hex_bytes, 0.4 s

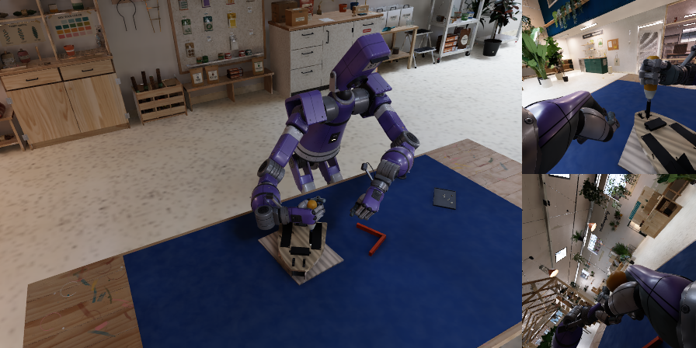R 187 823 1071, 82 -11 57, 56 -8 -82, 0, tips 36 63 103, 20 35 71, 5 35 70, -9 31 65. L 304 915 1082, -53 84 -4, 21 18 96, 0, tips 35 -65 102, 21 -42 64, 5 -40 64, -10 -38 58. Base. Camera 1104, -3 54 84, 100 5 0

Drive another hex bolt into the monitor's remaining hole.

6B37E57EB800800800FFF800800800800800800800800800800800800800800800800800800FFF800800800800800800800800800800800800800800800
